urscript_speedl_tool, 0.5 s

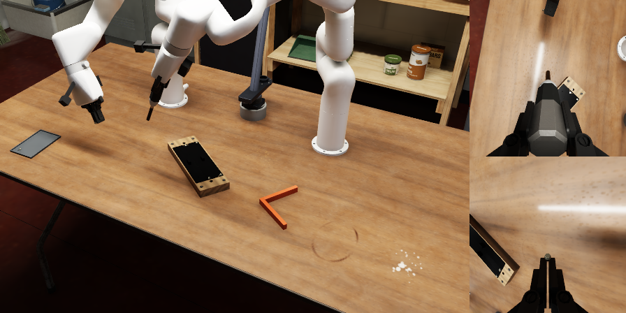R -450 901 1482, 33 88 -34, -77 46 44, 2. L -212 717 1353, -38 89 27, 35 -14 93, 30. Camera 1049, 0 58 81, 100 0 0

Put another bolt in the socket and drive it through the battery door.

speedl(in_tool([-0.016, -0.125, 0.029, 0.16, 0.03, -1.28]), a=5) # right
rq_move(255) # right
speedl(in_tool([0.000, 0.000, 0.000, 0.00, 0.00, 0.00]), a=5) # left
rq_move(255) # left
